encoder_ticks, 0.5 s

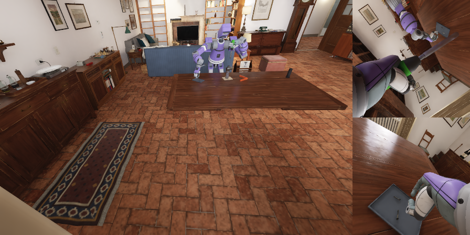R joints 101 43 -66 62 44 -63 53, 702 -372 800, 3 2 -100, 86 -50 1, 2, tips 17 34 106, 18 60 108, 7 43 74, -10 40 66. L joints 101 19 -23 90 74 -63 -103, 679 25 1172, 94 -33 -10, 34 94 9, 0, tips 14 -39 123, 18 -47 124, 7 -40 76, -10 -39 73. Torso joints 324. Base. Camera 2652 -482 1571, -80 -9 -59, -7 100 -5
3195,2540,1295,2754,2550,1334,2654,2,17,34,106,18,60,108,7,43,74,-10,40,66,3192,2261,1788,3067,2886,1330,872,0,14,-39,123,18,-47,124,7,-40,76,-10,-39,73,324,0,0,2048

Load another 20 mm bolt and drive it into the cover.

3184,2531,1295,2740,2545,1349,2656,2,17,35,107,18,59,108,7,43,75,-10,40,66,3195,2262,1787,3065,2886,1327,875,0,23,-65,111,23,-23,111,7,-41,71,-10,-41,66,324,0,0,2048
